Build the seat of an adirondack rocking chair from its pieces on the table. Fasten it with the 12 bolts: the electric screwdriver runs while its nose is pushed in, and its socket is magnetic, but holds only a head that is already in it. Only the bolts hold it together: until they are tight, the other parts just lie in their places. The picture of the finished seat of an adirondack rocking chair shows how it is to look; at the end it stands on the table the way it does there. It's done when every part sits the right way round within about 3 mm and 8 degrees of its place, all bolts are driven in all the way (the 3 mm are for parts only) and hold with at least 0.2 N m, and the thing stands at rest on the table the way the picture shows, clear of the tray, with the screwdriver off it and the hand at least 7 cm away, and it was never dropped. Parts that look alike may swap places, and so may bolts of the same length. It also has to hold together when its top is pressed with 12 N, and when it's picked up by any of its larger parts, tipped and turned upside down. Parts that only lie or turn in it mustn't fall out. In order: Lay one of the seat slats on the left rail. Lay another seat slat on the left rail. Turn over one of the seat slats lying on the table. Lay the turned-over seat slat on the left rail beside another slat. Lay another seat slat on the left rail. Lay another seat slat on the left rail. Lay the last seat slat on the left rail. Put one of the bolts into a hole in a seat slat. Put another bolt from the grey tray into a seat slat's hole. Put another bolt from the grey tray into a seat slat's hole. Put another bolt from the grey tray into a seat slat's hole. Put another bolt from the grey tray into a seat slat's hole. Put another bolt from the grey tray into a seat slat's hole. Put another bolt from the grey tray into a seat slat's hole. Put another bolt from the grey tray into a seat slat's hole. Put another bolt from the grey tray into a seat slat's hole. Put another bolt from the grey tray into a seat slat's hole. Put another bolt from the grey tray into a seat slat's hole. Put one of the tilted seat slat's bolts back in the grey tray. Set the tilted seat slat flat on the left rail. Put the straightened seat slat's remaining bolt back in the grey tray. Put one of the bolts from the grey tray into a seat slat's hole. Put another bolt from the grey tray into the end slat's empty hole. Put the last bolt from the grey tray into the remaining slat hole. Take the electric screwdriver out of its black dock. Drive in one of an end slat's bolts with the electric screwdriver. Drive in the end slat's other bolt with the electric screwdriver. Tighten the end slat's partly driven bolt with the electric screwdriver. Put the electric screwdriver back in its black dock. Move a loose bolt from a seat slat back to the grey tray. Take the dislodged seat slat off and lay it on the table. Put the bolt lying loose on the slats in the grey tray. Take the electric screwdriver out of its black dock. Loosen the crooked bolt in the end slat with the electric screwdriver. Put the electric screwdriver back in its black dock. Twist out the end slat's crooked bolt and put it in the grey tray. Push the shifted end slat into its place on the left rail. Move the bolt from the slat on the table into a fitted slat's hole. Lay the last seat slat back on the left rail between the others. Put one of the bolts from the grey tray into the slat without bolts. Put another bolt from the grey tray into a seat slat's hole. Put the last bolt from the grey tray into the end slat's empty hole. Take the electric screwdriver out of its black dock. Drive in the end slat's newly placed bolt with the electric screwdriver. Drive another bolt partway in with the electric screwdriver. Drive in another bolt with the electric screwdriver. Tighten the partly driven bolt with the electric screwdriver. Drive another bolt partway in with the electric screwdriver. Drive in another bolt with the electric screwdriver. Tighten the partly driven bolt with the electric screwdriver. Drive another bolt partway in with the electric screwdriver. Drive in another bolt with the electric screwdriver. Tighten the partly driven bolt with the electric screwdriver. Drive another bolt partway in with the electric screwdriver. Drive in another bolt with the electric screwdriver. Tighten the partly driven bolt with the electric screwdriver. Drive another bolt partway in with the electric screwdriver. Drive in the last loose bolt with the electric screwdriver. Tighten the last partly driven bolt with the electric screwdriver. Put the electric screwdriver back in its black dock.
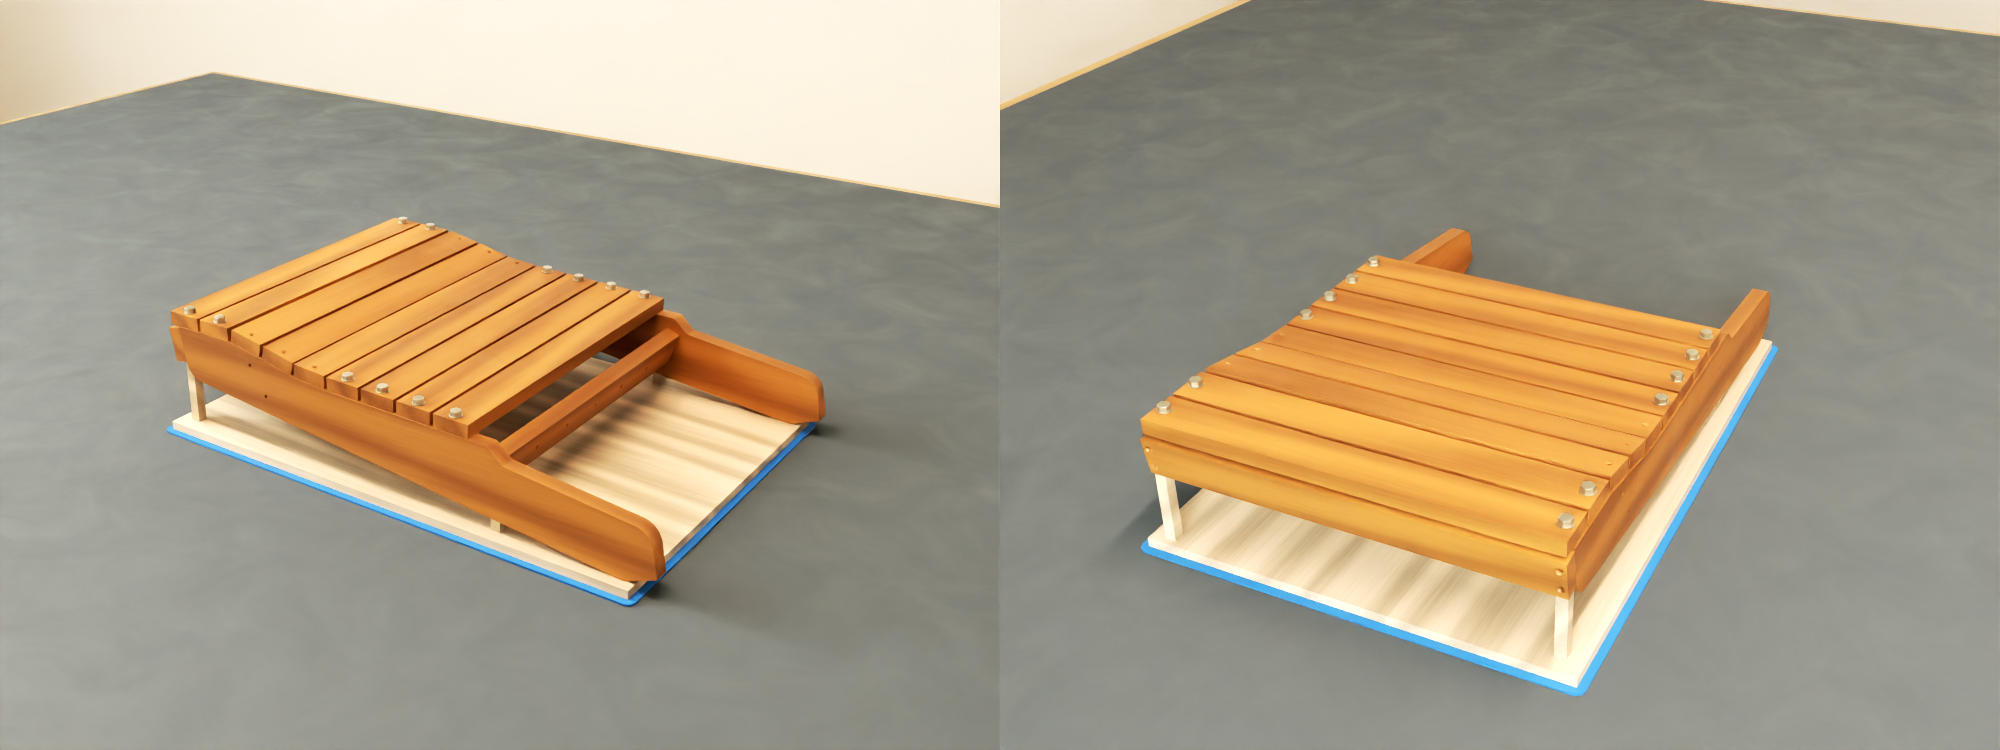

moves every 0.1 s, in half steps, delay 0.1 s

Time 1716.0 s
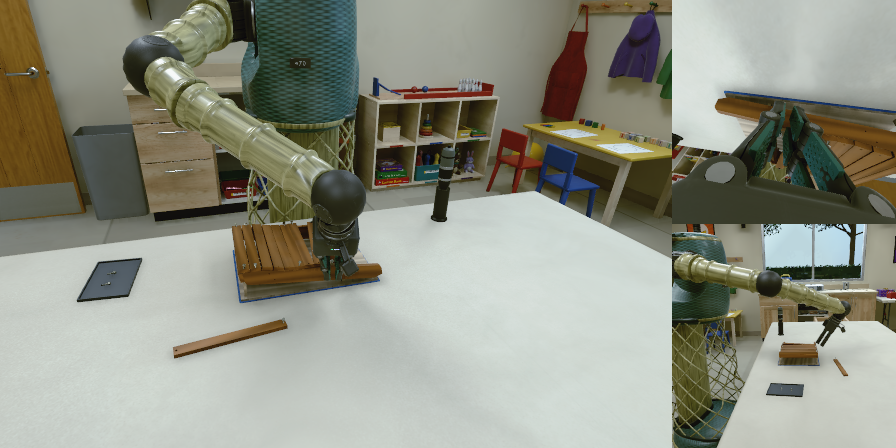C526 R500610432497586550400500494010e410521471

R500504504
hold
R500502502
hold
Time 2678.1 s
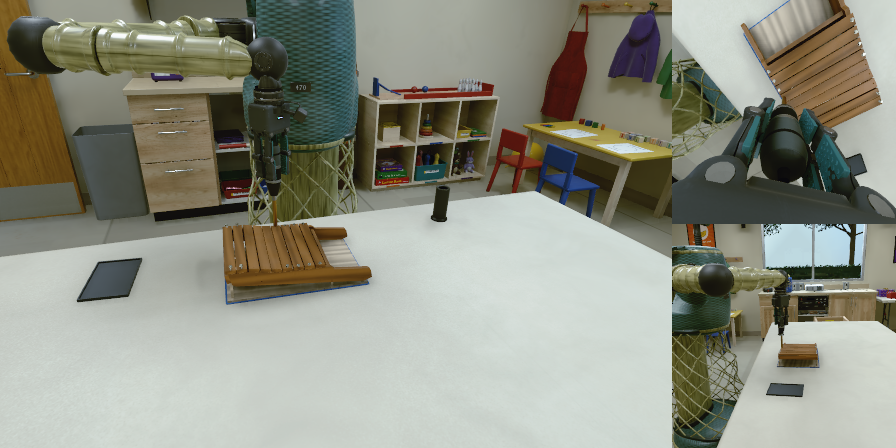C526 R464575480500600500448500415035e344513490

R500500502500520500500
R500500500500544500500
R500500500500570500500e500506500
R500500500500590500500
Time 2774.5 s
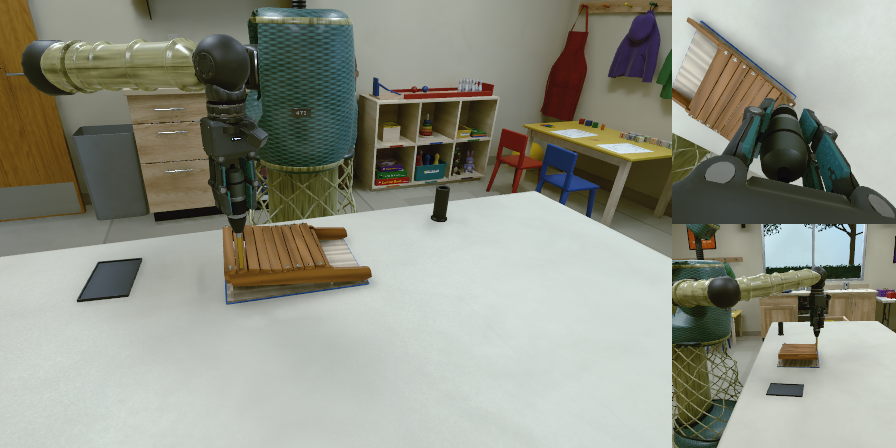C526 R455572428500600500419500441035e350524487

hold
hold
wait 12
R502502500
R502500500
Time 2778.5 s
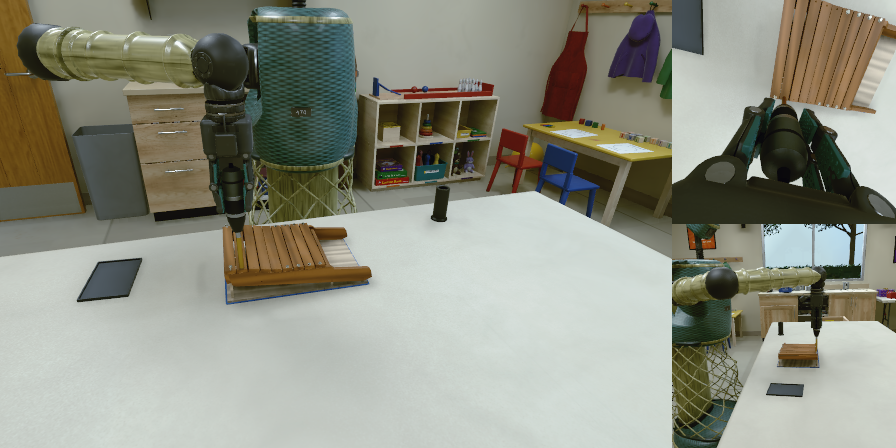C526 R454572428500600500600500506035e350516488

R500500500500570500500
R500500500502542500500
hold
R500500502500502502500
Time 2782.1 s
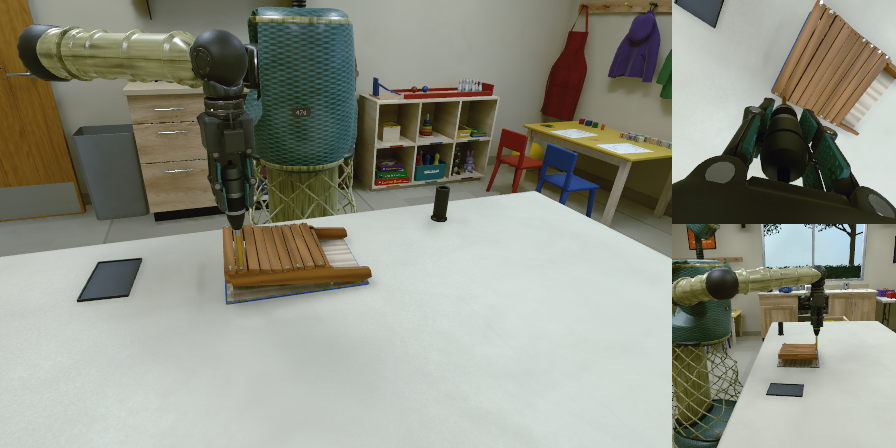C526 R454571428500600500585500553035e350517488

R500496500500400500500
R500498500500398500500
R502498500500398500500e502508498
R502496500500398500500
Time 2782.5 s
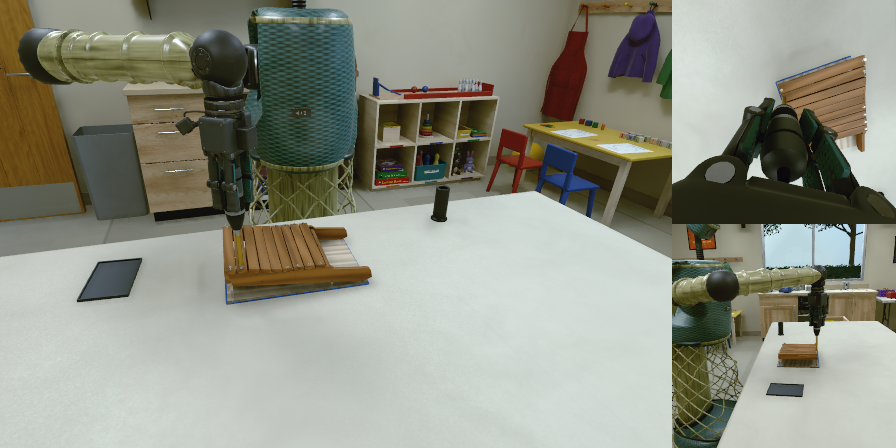C526 R454571428500600500525500597035e350518488

R502496500500400500500
R502496500500398500500e502508498
R502498502500398500500
R502498502500400500500
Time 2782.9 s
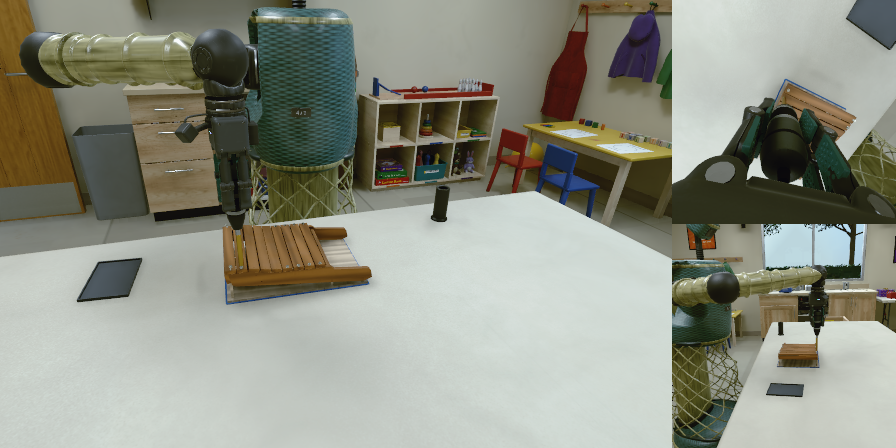C526 R454571427500600500451500587035e350520487

R502496502500400500500e502508498
R502496502500398500500
R502498500500398500500
R502498500500400500500e502508500
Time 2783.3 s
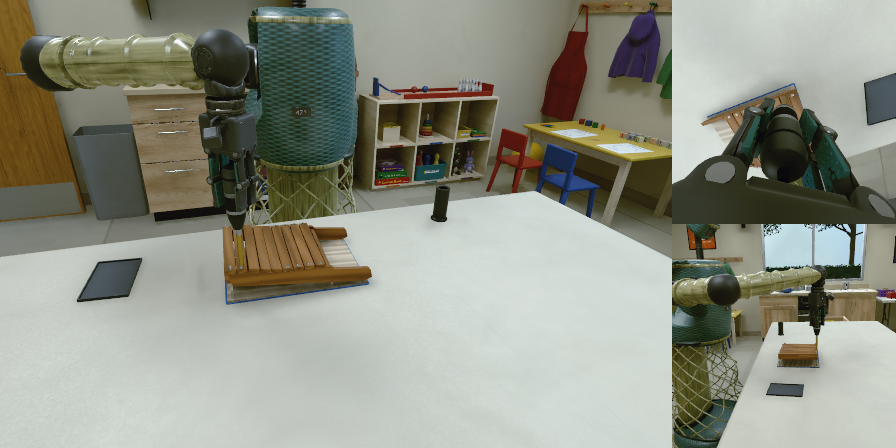C526 R455571428500600500408500538035e350522487

R502498502500398500500
R502498502500406500500
R500494502500424500500
R500498502500446500500
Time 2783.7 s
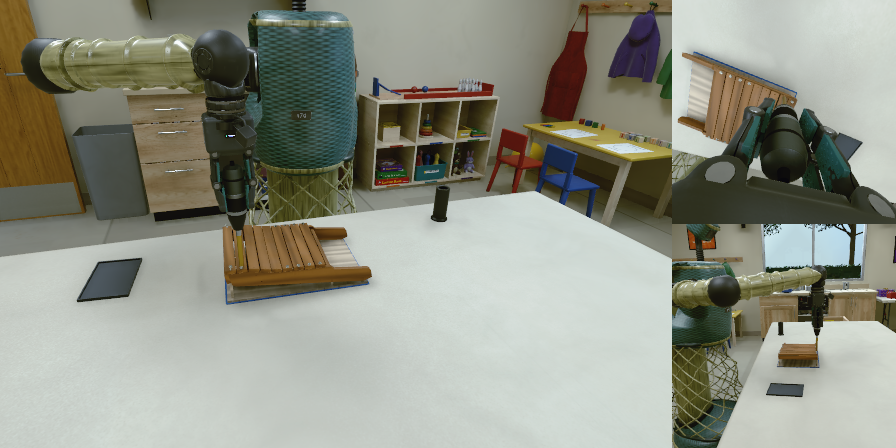C526 R455571428500600500409500460035e351523487

R502500500500474500500
R502502500
hold
R500500502
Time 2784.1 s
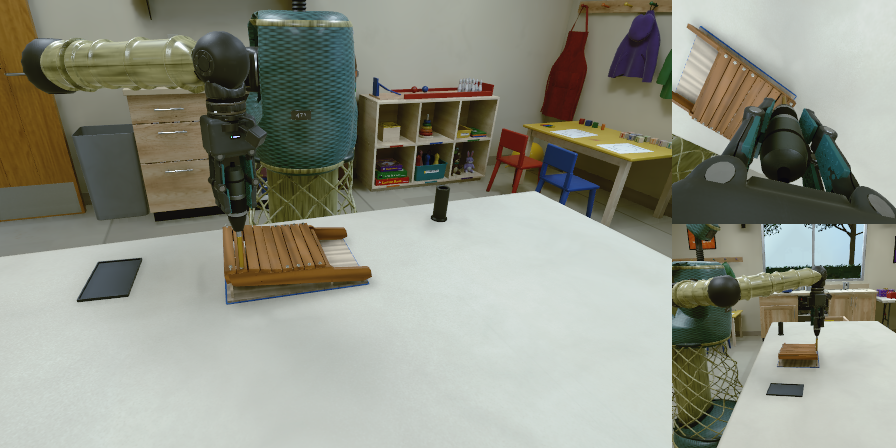C526 R455572428500600500417500444035e351523487

R498500504
hold
R498500500
R500498498
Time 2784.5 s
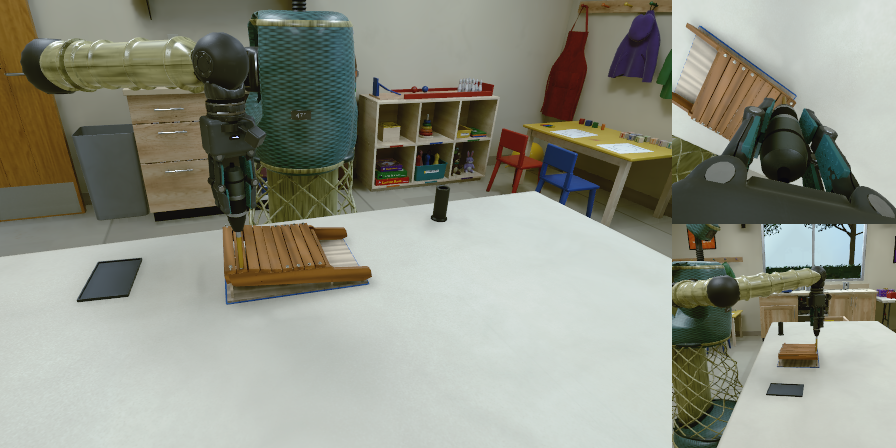C526 R455572428500600499417500444035e350523487

R502496498
R504496498
R504496500
R504496502
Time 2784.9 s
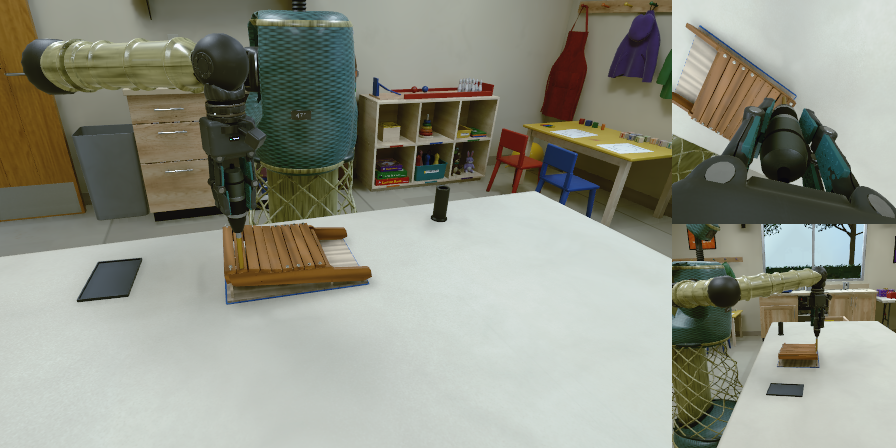C526 R455572427500600501417500444035e351523487

R504496504498498500500
R502496504
R500498504e496510500
R498498502
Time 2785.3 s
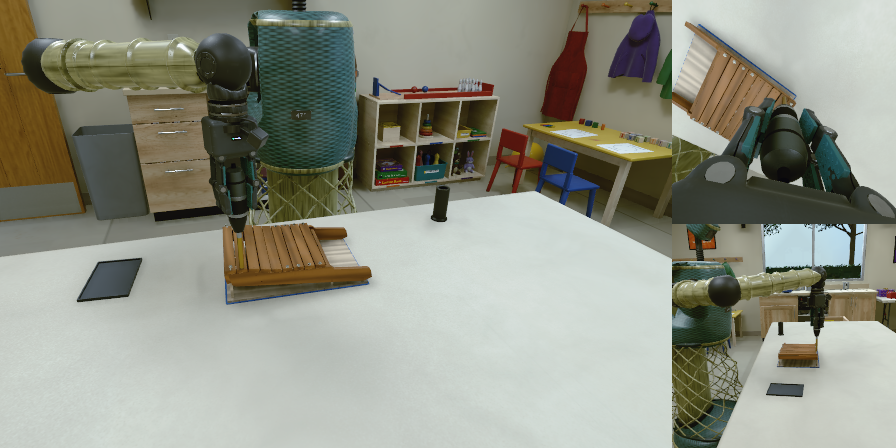C526 R455572428499600500417499444035e351523487

R498498500
R498498500
R500498500
R502498500
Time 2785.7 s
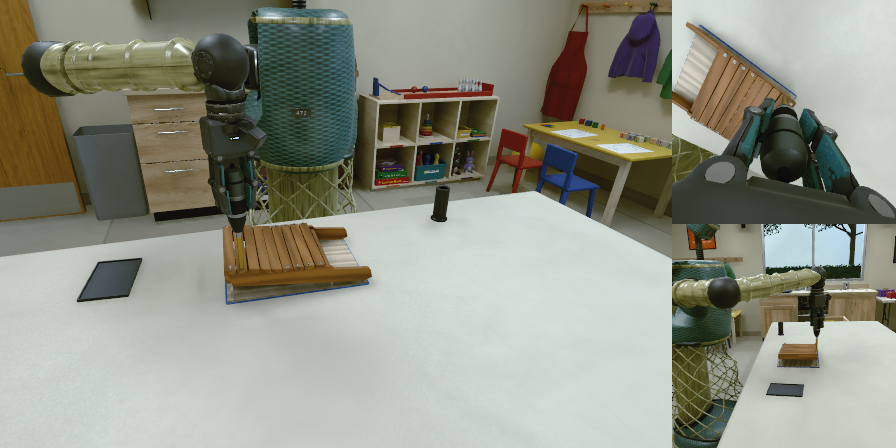C526 R455572428500600500417500444035e350524487

R502500500
R502500500500506500500
R500500500500526500500
R500500500500550500500
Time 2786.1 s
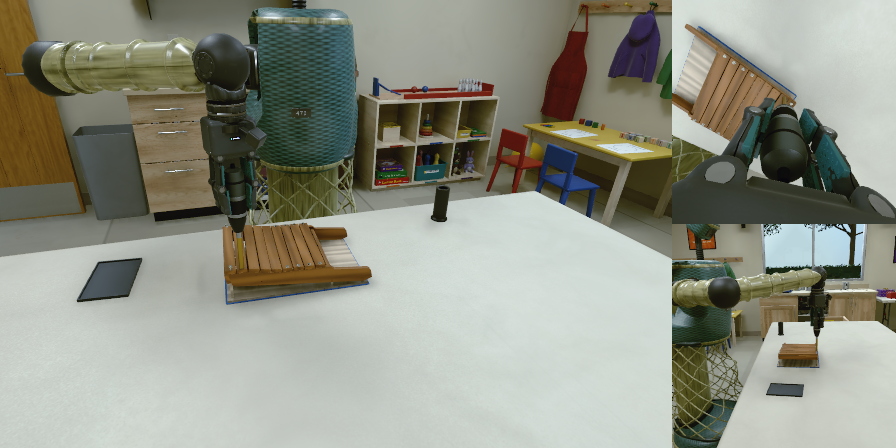C526 R455572428500600500415500447035e350524487

R500500500500576500500
R500500500500594500500e500498500
R500500500500600500500
R500500500500602500500
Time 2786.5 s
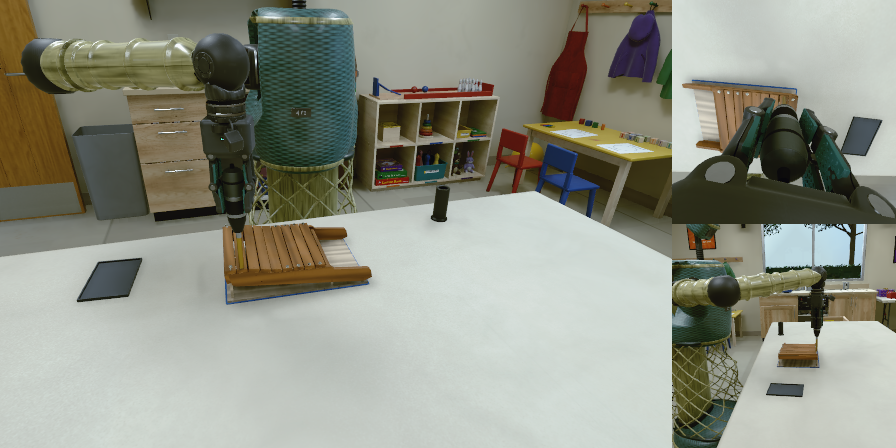C526 R455572428500600500400500495035e350523487

R500500500500602500500e500498500
R500500500500602500500
R500500500500602500500
R500500502500604500500e500496500
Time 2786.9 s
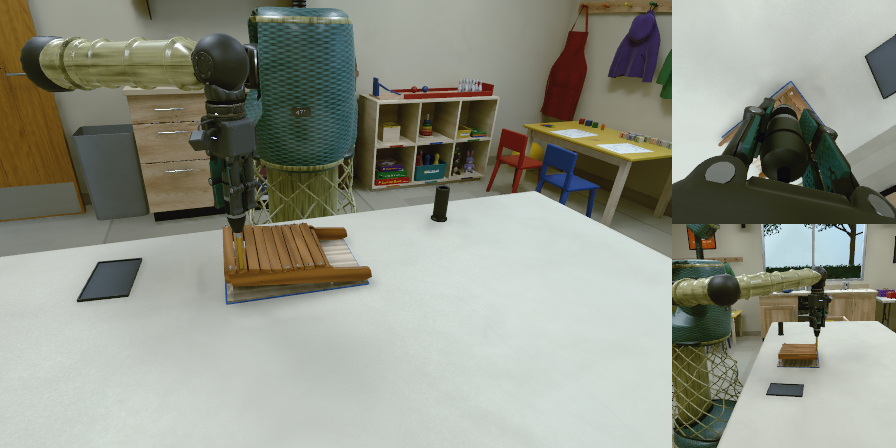C526 R454572427500600500431500572035e350522487

R500500502500602500500
R500500500500602500500
R500500500500600500500e500496502
R502500502500602500500
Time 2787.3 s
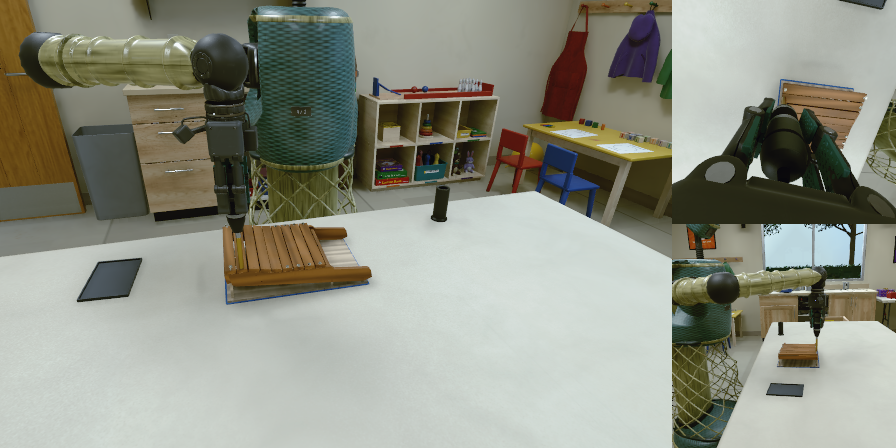C526 R454572428500600500500500600035e350520487

R500500502500602500500
R500498502500602500500e500494500
R502500502500602500500
R502500502500602500500
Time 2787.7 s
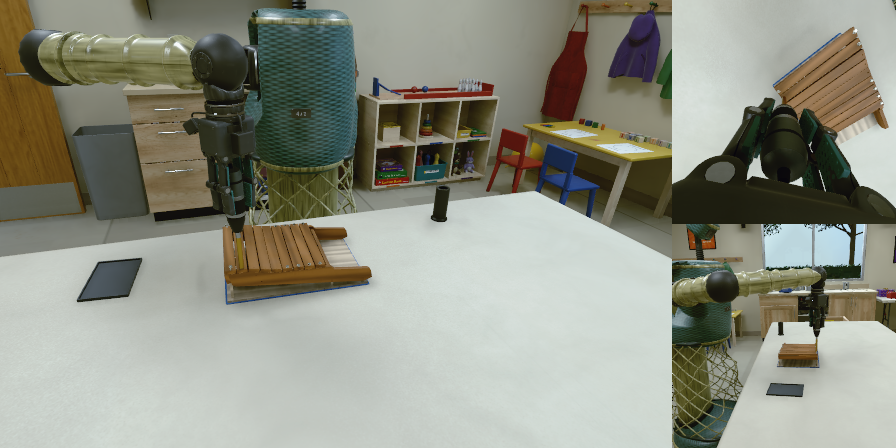C526 R454572428500600500569500572035e350519488

R502500502500602500500e500494500
R500500502500602500500
R500500502500602500500
R502500500500596500500e500496502
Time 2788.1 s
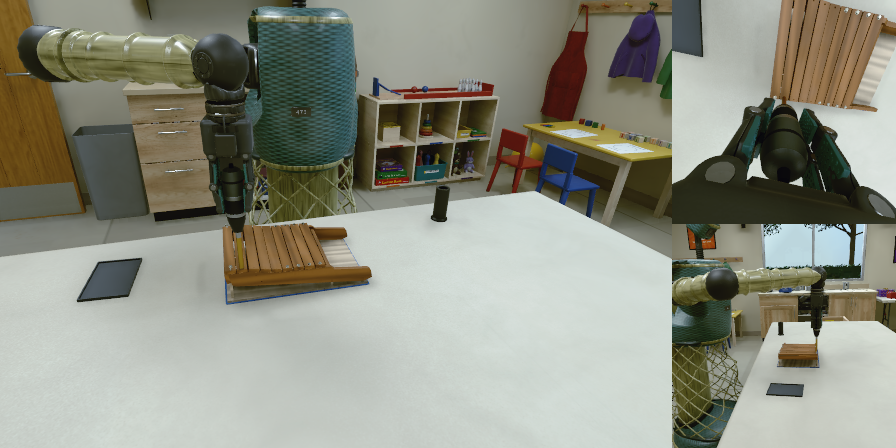C526 R454572428500600500600500504035e350517488

R502500500500578500500
R502500500500552500500
R502500500500526500500
R502500502
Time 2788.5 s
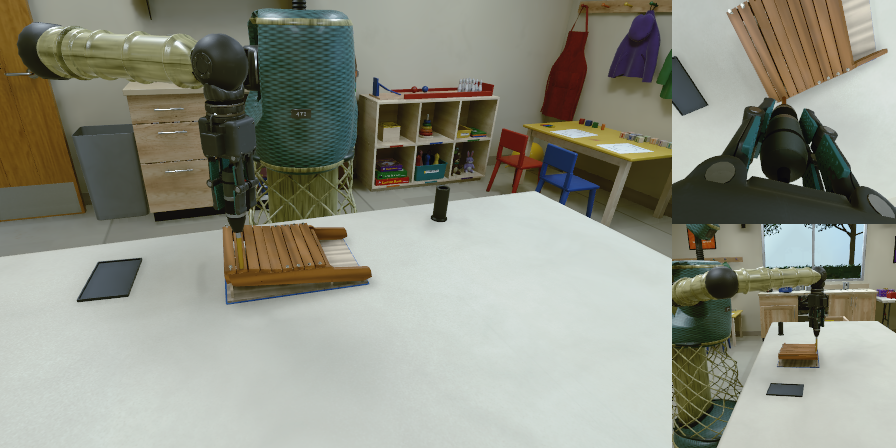C526 R454572428500600500589500455035e350516488

hold
R500500500
hold
hold
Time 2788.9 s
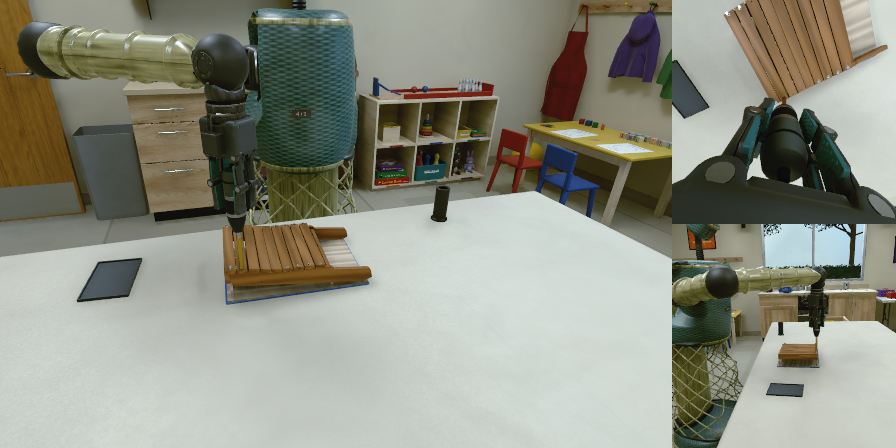C526 R454572428500600500589500454035e350516488

hold
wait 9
R500498500500498500500
R500494502500496500500
R500490502
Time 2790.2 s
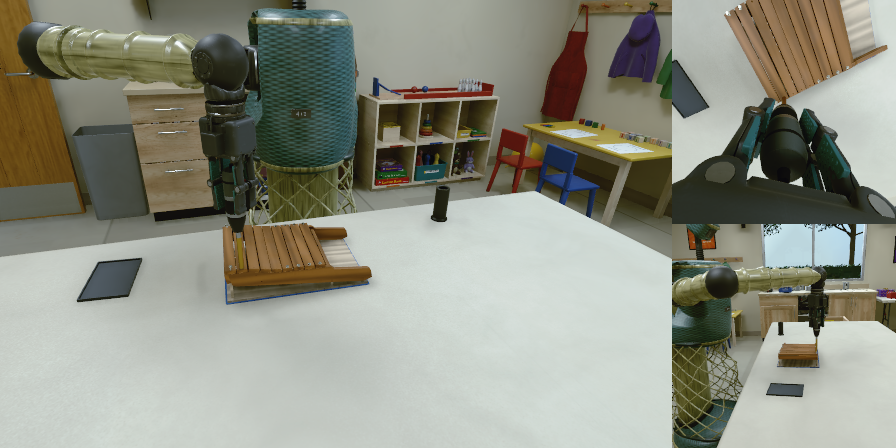C526 R454572428500600500589500455035e350516488

R502486500500498500500
hold
hold
hold
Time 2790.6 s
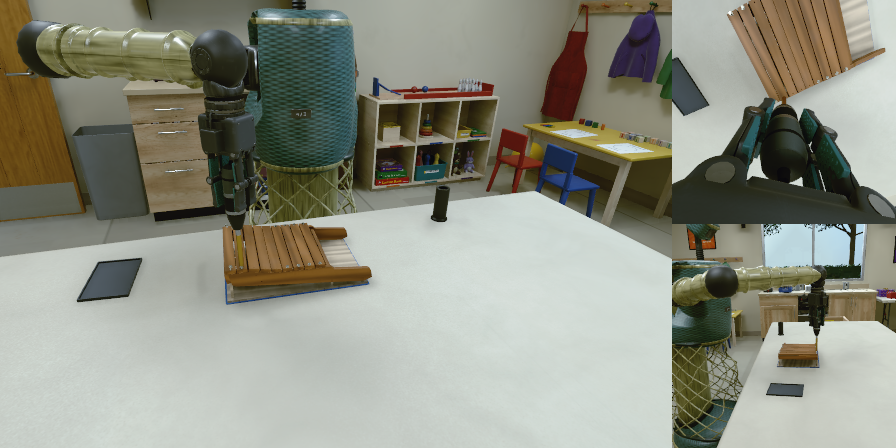C526 R454571428500600500590500456035e350515488

hold
R500496502
R500496502500496500500
R500496500500476500500
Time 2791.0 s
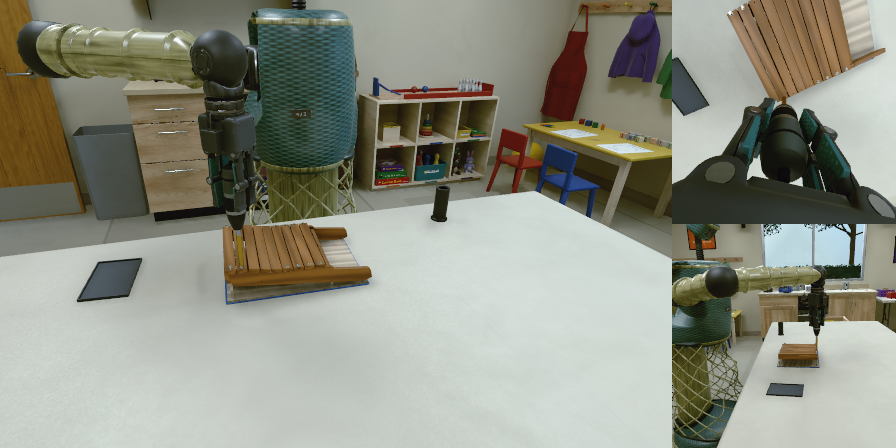C526 R454571428500600500590500456035e350515488

R500498500500454500500
R500498500500428500500e500512498
R500496500500408500500
R500496500500402500500
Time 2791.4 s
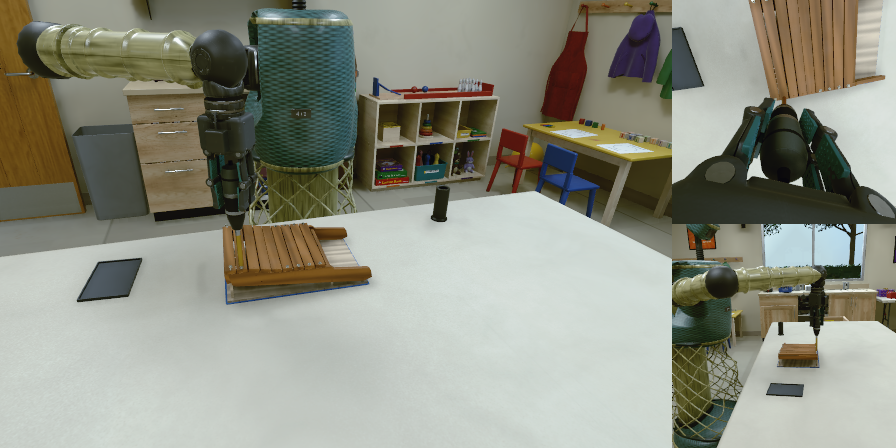C526 R454571428500600501598500480035e350516488

R502498500500400500500e500510498
R502498500500400500500
R500498500500398500500
R500498500500398500500e500510500
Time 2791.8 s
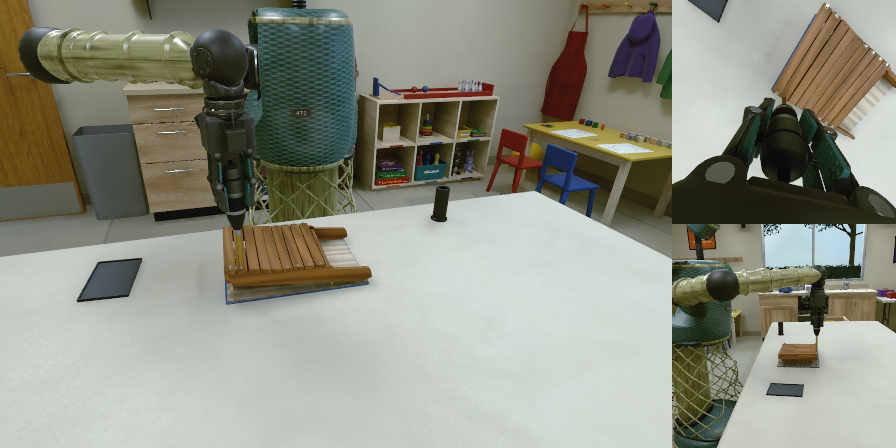C526 R454571428500600500581500559035e350518488

R500496502500400500500
R502496500500400500500
R502494500500398500500e502506498
R502498502500400500500
